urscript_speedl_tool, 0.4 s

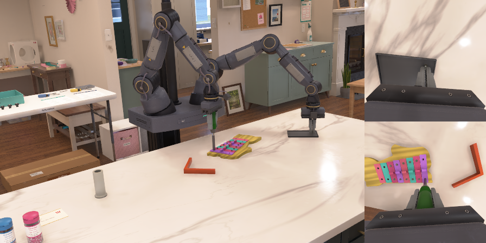R 103 534 1731, 0 100 1, -58 0 -82, 29. L 624 659 1934, -1 100 -1, 98 0 -18, 3. Base. Camera 1434, -2 28 96, 100 7 0

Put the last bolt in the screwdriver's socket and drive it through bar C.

speedl(in_tool([-0.002, -0.001, -0.005, 0.00, 0.00, 0.00]), a=5) # right
rq_move(255) # right
speedl(in_tool([-0.001, 0.001, -0.009, 0.00, 0.00, 0.00]), a=5) # left
rq_move(255) # left
set_base([0.000, 0.000, 0.000])
